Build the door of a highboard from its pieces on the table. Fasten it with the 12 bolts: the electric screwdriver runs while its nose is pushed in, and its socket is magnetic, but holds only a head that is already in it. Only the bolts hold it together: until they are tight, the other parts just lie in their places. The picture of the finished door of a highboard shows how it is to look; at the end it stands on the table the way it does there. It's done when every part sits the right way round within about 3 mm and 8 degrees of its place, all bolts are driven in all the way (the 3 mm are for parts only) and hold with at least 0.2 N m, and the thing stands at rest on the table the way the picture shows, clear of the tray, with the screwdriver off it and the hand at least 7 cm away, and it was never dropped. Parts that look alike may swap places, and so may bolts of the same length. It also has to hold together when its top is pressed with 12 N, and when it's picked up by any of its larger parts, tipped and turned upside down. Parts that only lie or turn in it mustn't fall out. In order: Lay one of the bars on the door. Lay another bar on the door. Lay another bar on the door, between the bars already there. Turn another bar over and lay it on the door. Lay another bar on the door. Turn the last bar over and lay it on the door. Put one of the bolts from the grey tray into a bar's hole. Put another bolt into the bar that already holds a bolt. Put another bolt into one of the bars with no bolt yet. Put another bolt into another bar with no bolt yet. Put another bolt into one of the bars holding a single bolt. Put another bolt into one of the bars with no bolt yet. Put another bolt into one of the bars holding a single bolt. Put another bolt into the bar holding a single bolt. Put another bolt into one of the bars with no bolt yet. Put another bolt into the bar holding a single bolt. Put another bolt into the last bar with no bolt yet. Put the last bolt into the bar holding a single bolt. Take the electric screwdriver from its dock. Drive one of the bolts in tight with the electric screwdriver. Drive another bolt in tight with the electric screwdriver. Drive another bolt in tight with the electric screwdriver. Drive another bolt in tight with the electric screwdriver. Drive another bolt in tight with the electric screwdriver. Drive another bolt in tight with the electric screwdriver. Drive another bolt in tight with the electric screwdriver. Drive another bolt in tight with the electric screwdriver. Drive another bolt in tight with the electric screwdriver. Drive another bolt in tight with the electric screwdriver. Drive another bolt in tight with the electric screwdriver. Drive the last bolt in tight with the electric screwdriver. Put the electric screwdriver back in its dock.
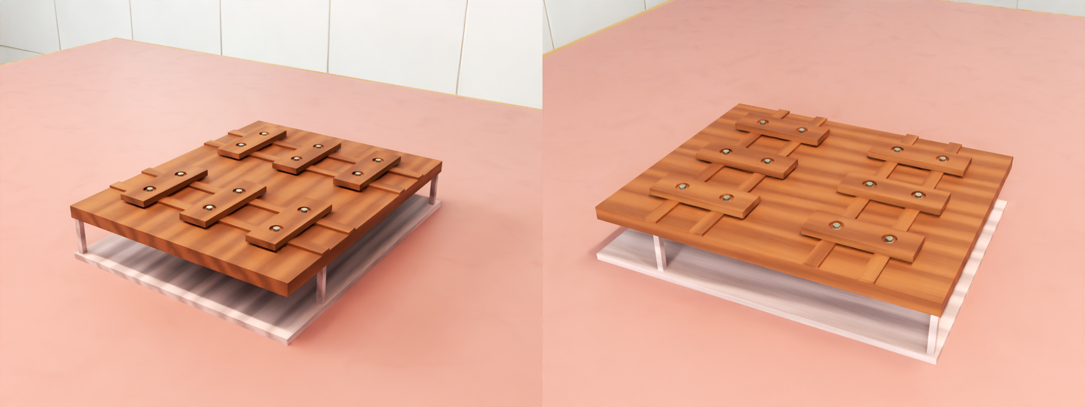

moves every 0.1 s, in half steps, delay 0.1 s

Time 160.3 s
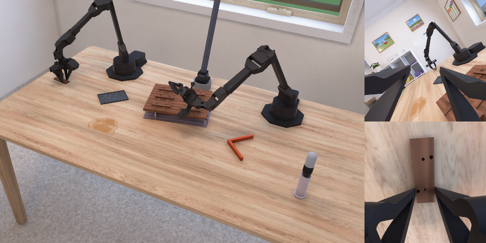C536 R348771705499600496557504582029 L496717618414476546527555579048

L495450495518482508500
L500454500510490508500
hold
hold
hold
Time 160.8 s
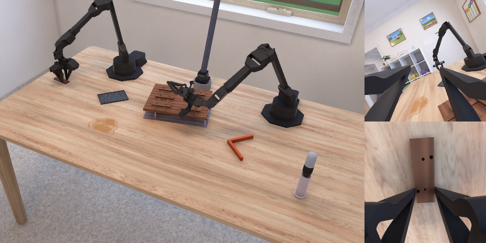C536 R348771705499600496557504582029 L495716616410472534519545587048

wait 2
R496494501
R491482498497500505500
R488470492497500507500
R489460488
R491448479493498508500
R494436462489496506500
R501428440485492505500
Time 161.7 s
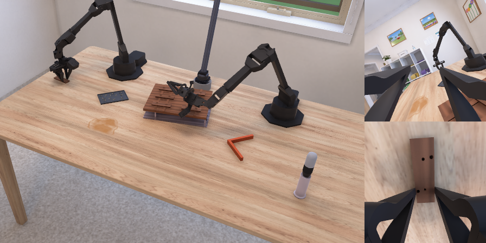C536 R348770705500600496557503582029 L495716616410472534519545588048

R512422413478488503500
R521418391473484500500
R532418376469482497500
R543418368466480495500
R552418366464480494500
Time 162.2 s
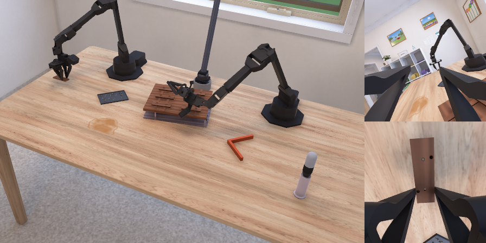C536 R353759690505599485552511585029 L495716616410472534519545588048

R562416363463480492500
R571414366463480492500
R580414370463480490500
R584418377465480489500
R589420384466480487500
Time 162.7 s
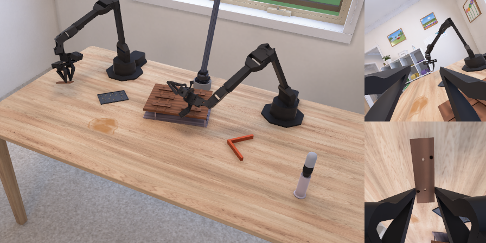C536 R366748666517592466543524587029 L495716616410472534519545588048

R596420389466480487500
R605420393466480485500
R612420402466480485500
R614418412468480483500
R618414421468480483500
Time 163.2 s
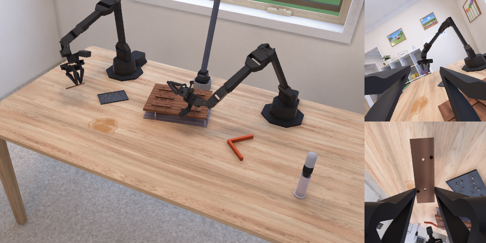C536 R386739646534582454536534587029 L495716616410472534519545588048

R625412427469480480500
R635416435471482478500
R641420444473482477500
R641424453473482477500
R637428462474482477500
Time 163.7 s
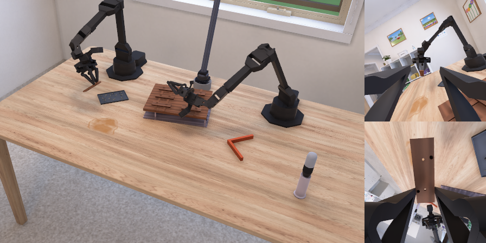C536 R410728633552567447532542585029 L495715616410472534519545588048

R639428471476482475500
R643424481476482475500
R649424488478480472500
R651426496478480472500
R648430502479482472500
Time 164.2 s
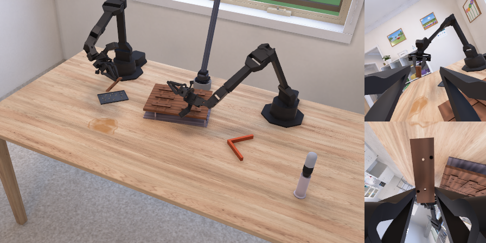C536 R437719627569550447530547583029 L495715616410472534519545588048

R645430509481484471500
R649434514481484471500
R649438514484484473500
R641450506487486476500
R626460497490490482500
